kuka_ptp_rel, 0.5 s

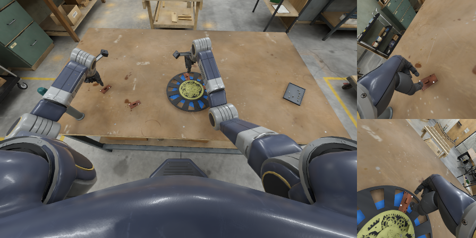R joints -10 54 -7 53 3 -68 4, 694 -55 831, 2 0 -100, 98 20 2, 14, tips 15 27 124, 15 67 125, 6 44 74, -10 40 66, -22 39 59. L joints 55 66 -76 68 29 -78 68, 592 463 820, 0 0 -100, -56 -83 0, 8, tips 15 -30 124, 16 -63 125, 6 -43 74, -10 -40 66, -22 -39 60. Torso joints 510. Base. Head 0 64. Camera 97 2 1350, 44 0 -90, 0 -100 0

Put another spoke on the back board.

R: PTP_REL {A1 0.00, A2 0.02, A3 0.00, A4 -0.05, A5 0.00, A6 0.03, A7 0.00}
L: PTP_REL {A1 -0.80, A2 -2.37, A3 -1.08, A4 -1.67, A5 -2.44, A6 2.31, A7 1.27}
L: GRIP(8.0)
